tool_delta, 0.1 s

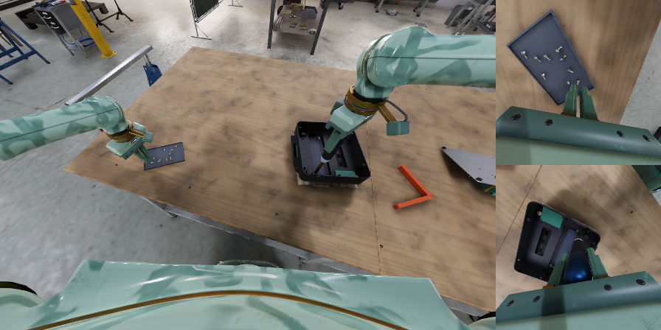R 234 346 285, 1 100 -2, -81 0 -58, 35. L -370 496 342, 0 100 0, -44 0 -90, 7. Base. Head 3 58. Camera 532, 0 85 53, 100 0 0

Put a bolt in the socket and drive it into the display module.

R500499504500500500491 L500499500500500500501 B500500500
